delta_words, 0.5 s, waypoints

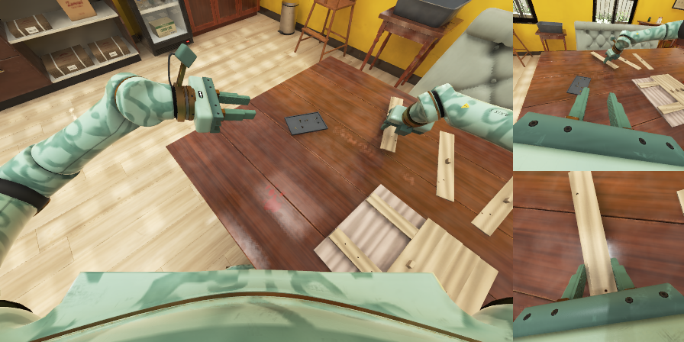R 498 466 448, 23 87 44, 88 0 -47, 44. L -22 269 326, 88 34 33, 31 12 -94, 34. Base. Head 0 60. Camera 499, 0 87 50, 100 0 0

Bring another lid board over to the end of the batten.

R up 15 near 1 tipaway 0 close 10 B500500500
